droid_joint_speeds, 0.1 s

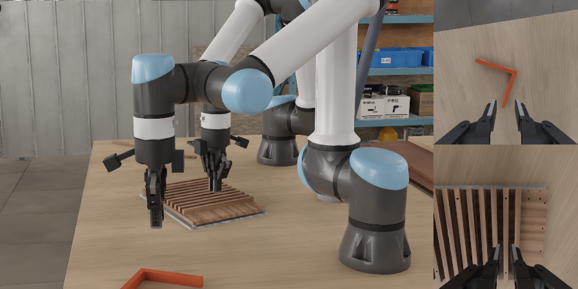R joints 46 20 108 127 91 24, 352 67 83, 1 -2 -100, -37 93 -2, 16. L joints -23 1 119 120 90 -31, 522 469 151, 0 -1 -100, -14 -99 1, 31. Camera 569 1569 539, -14 -96 -23, -99 15 0

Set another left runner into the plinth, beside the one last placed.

[0.01, -0.02, 0.03, 0.01, 0.00, 0.10, 0.82, 0.00, 0.00, 0.00, 0.00, 0.00, 0.00, 0.64]
